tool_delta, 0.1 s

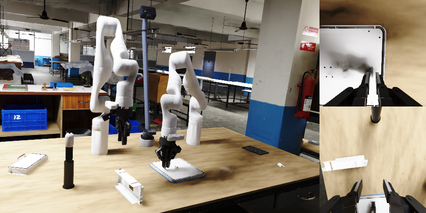R -138 350 1100, 0 100 0, -46 0 89, 47. L 72 498 1216, 0 100 0, -85 0 -53, 13. Camera 551, 1 18 98, 100 -8 0

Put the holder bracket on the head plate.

R500500500500500500500 L500500487
